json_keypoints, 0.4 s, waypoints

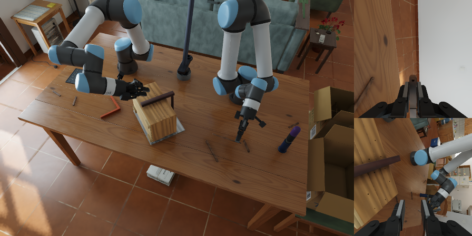R 536 -31 359, -56 65 -51, -20 49 85, 26. L 530 456 209, 83 -8 -55, 55 -4 83, 11. Camera 1204 376 1169, -57 -20 -80, -34 94 0
{"right": {"points": [603.8, -109.2, 419.8, 540.7, -42.1, 339.4, 531.5, -19.7, 378.7]}, "left": {"points": [430.0, 465.4, 275.1, 538.0, 454.9, 221.8, 521.1, 456.3, 196.0]}}

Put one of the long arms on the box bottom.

{"right": {"points": [625.6, -6.4, 363.4, 537.7, 69.3, 325.1, 533.8, 73.8, 370.8]}, "left": {"points": [398.6, 353.7, 299.4, 510.2, 310.0, 287.8, 506.4, 310.3, 268.2]}}
